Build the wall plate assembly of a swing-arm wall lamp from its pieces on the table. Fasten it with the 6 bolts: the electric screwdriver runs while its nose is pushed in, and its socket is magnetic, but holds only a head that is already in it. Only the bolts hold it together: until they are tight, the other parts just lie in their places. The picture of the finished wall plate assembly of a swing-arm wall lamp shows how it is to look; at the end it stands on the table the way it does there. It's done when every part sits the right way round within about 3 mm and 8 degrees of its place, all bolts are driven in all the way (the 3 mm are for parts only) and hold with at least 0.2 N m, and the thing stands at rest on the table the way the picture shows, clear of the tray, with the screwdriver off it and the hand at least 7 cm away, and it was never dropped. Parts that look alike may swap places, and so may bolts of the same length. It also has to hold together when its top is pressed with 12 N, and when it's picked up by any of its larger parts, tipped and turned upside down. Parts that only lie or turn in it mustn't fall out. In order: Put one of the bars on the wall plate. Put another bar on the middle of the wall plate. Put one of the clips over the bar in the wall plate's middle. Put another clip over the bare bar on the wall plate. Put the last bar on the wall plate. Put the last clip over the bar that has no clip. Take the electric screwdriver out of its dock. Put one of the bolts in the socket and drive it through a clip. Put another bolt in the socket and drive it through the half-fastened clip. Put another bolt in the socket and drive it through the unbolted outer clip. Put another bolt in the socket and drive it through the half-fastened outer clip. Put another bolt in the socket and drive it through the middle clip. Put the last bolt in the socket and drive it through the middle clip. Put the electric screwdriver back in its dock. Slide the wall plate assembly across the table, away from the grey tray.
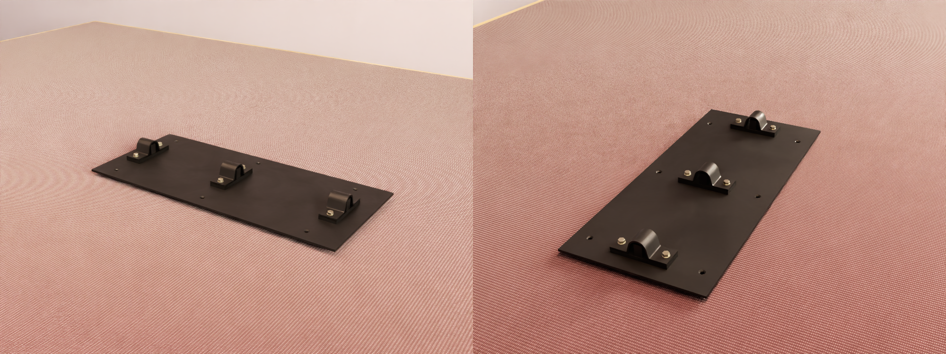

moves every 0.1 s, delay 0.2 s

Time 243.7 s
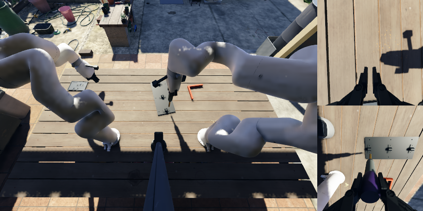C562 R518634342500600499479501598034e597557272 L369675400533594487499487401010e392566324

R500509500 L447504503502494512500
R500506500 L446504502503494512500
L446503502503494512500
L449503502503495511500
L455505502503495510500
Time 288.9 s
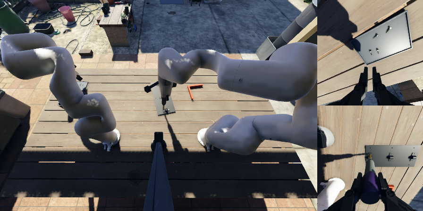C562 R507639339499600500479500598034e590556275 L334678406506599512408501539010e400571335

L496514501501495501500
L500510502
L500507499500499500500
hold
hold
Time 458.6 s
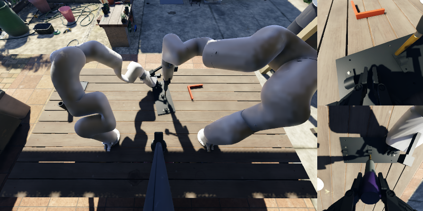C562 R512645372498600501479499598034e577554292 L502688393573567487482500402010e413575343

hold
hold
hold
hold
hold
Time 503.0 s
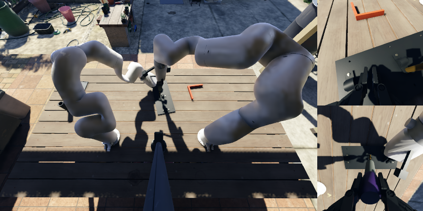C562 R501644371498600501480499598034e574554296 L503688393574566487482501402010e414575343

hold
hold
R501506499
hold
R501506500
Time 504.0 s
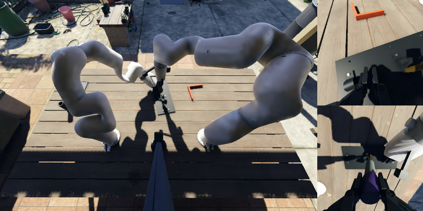C562 R501644371498600500480499598034e574554296 L503688393574566487482501402010e414575343

R501506499
hold
hold
R501506499
hold
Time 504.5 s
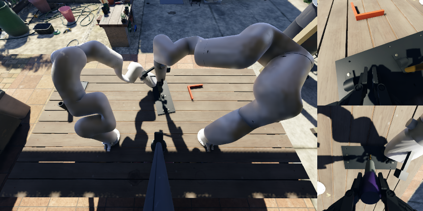C562 R501645371498600500479499598034e574554296 L503688393574566487482501402010e414575343

hold
hold
hold
hold
hold
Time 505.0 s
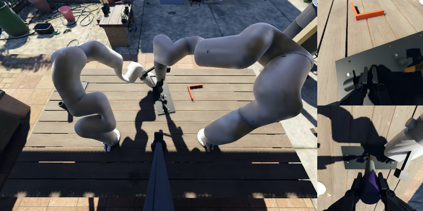C562 R501645371498600500480499598034e574554296 L503688393574566487482501402010e414575343

hold
hold
hold
hold
hold
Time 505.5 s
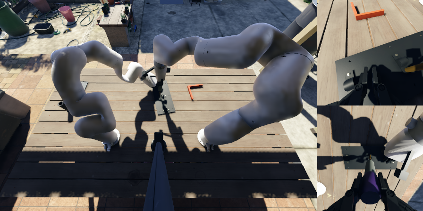C562 R501645371498600500480499598034e574554296 L503688393574566487482501402010e414575343

hold
hold
hold
hold
hold
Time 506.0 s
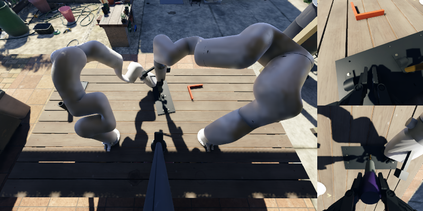C562 R501645371498600500480499598034e574554296 L502688393574566487482501402010e414575343

hold
hold
hold
hold
hold
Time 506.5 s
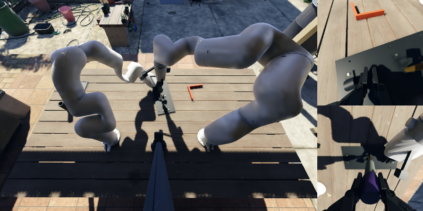C562 R501645371498600500480499598034e574554296 L502688393574566487482501402010e414575343

hold
hold
hold
hold
hold
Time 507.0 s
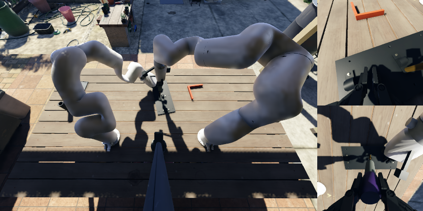C562 R501645371498600500480499598034e574554296 L502688393574566487482501402010e414575343

hold
hold
hold
hold
hold
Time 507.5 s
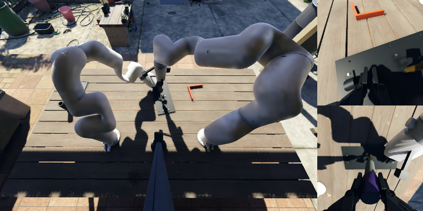C562 R501645371498600500480499598034e574554296 L502688393574566487482501402010e414575343

hold
hold
hold
hold
hold
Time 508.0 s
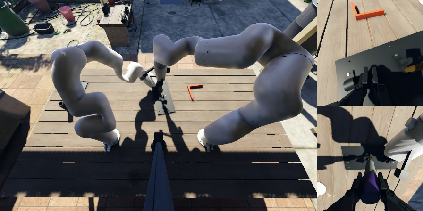C562 R501645371498600500480499598034e574554296 L502688393574566487482500402010e414575343

hold
hold
hold
hold
hold
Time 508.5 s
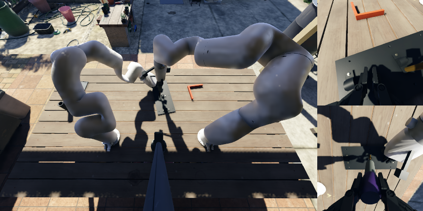C562 R501645371498600501480499598034e574554296 L502688393574566487482500402010e414575343

hold
hold
hold
hold
hold
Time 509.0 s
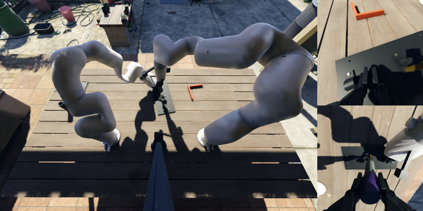C562 R501645371498600501480499598034e574554296 L502688393574566487482500402010e414575343

hold
hold
hold
L500506498
hold
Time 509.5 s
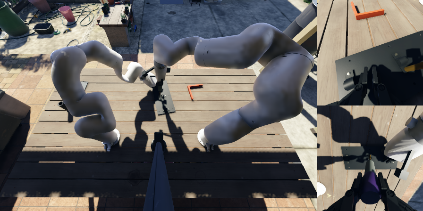C562 R501645371498600501480499598034e574554296 L502688393574566487482500402010e414575343

hold
hold
hold
hold
hold
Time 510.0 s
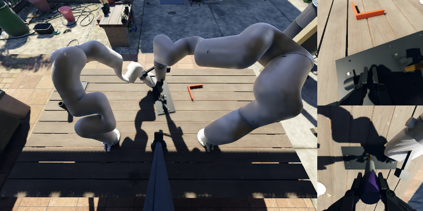C562 R501645371498600501480499598034e574554296 L502688393574566487482500402010e414575343

hold
hold
hold
hold
hold
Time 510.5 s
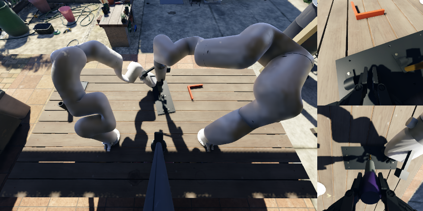C562 R501645371498600501480499598034e574554296 L502688393574566487482500402010e414575343

hold
hold
hold
hold
hold
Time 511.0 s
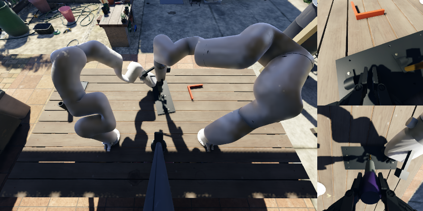C562 R501645371498600501480499598034e574554296 L502688393574566487482500402010e414575343

hold
hold
hold
hold
hold
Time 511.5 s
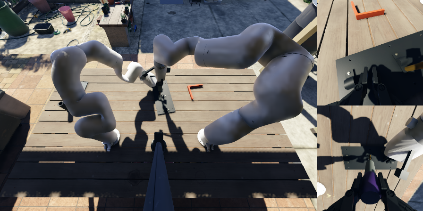C562 R501645371498600501480499598034e574554296 L502688393574566487482500402010e414575343

hold
hold
hold
hold
hold
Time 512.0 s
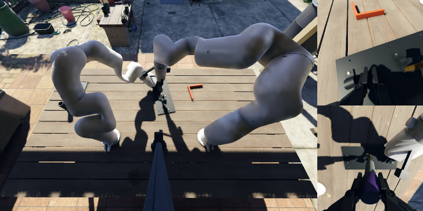C562 R501645371498600501480499598034e574554296 L502688394574566487482500402010e414575343

hold
hold
hold
hold
hold
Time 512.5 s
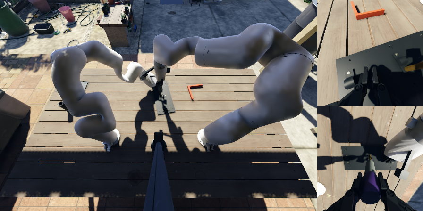C562 R501645371498600501480499598034e574554296 L502688394573567487482500402010e414575343

R502504498
R501502499
R501499499
R501496499
R501494499
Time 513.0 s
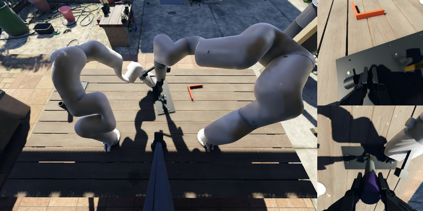C562 R501644371498600501480499598034e574554296 L502688394574566487482500402010e414575343

R499492500
R499493501 L500505497
L500503497
L500500498
L497494499
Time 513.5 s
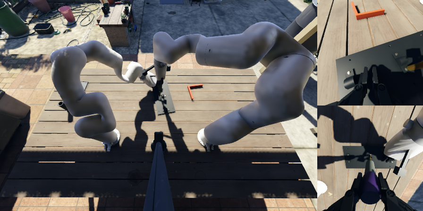C562 R501641370498600500480499598034e574554295 L502688393574566487482500402010e414575342

L494487501
L489480505499499501500
L485478504496498501540
R500498500 L482474505491495502540
R500496500 L481470504485491504540
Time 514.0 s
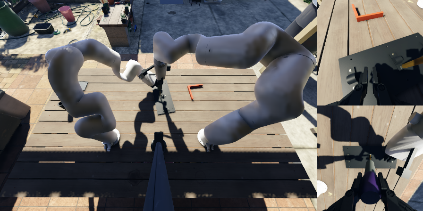C562 R501642371498600500480499598034e574554295 L498681394573567486484498401010e413570336

R500492500 L484466505479486506540
R500487500 L484465505473482508534
R499482501500502501500 L485462505469480509500
R498477503501504501500 L485461505467479510500
R495477505502508502500 L486463505467479512500
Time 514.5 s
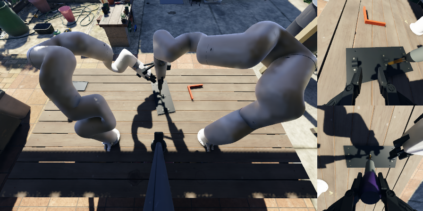C562 R501638370498600500480499598034e575554294 L489664396570568479510462408044e415563326

R492476506503513504500 L486463505467478513500
R489478507504519505500 L486464505469479514500
R487479509504523507500 L485464505469479515500
R485480510504524509500 L485462506469479516500
R486480511504524510500 L485465506469479516500
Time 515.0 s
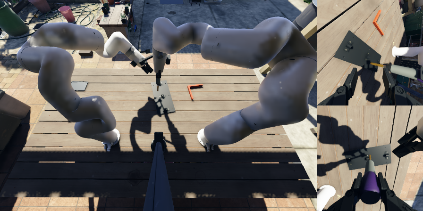C562 R496625374490599508511493599034e576554292 L480642399564568466558427464056e415562324

R485480511503525510500 L486464506470479517500
R485479512502526511500 L486462505470479518500
R486480511501524511500 L486463504471480519500
R487482510501522511500 L484464505471479520500
R488484508501519510500 L485466504472480520500
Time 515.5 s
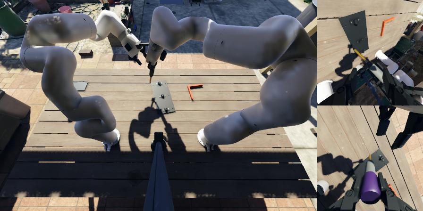C562 R489615380479596519552495585034e576554291 L473624401559566454580445524056e414564329

R491487506501514508500 L488471502474483519500
R494491504500509505500 L494480499479486516500
R497495502500505503500 L499488495484489512500
L506499490490494507500
L509509488495497504500
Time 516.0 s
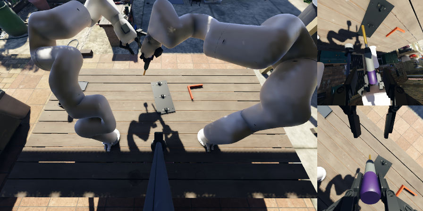C562 R484609383472592526574503567034e576554291 L467609402554563445575493566056e414569336

L511511488
L510509491
L507507494
L504504496
L501501498500500500500
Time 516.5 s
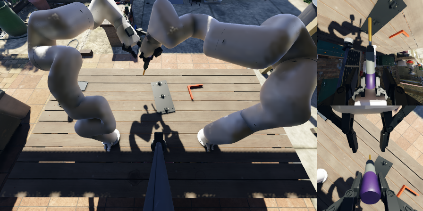C562 R484609383472592527575504567034e576554291 L472613396553562442572502569056e416566332

hold
hold
hold
hold
hold
